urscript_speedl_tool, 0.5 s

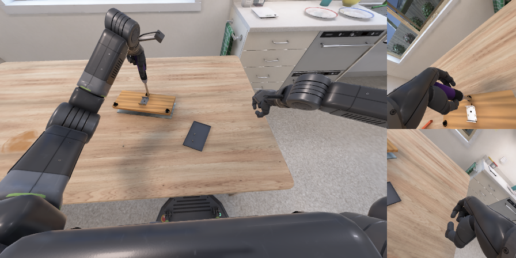R 260 419 352, 0 100 0, -6 0 100, 2, tips 18 34 107, 18 60 108, 7 43 74, -10 40 66, -21 39 60. L -229 359 543, -9 100 -3, 24 -1 -97, 34, tips 12 -22 124, 24 -70 125, 6 -70 125, -10 -40 68, -21 -39 59. Base. Head -3 53. Camera 562, 0 84 54, 100 0 0

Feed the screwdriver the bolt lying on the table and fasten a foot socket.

speedl(in_tool([0.000, 0.000, 0.000, 0.00, 0.00, 0.00]), a=5) # right
rq_move(248) # right
set_thumb([0.000, 0.000, 0.000]) # right
set_index([0.000, 0.000, 0.000]) # right
set_middle([0.000, 0.000, 0.000]) # right
set_ring([0.000, 0.000, 0.000]) # right
set_little([0.000, 0.000, 0.000]) # right
speedl(in_tool([0.000, 0.000, 0.000, 0.00, 0.00, 0.00]), a=5) # left
rq_move(172) # left
set_thumb([0.003, -0.002, 0.000]) # left
set_index([0.000, 0.000, 0.000]) # left
set_middle([0.000, 0.000, 0.000]) # left
set_ring([0.000, 0.000, -0.003]) # left
set_little([0.000, 0.000, 0.000]) # left
set_base([0.000, 0.000, 0.000])
set_head([0.00, 0.00])
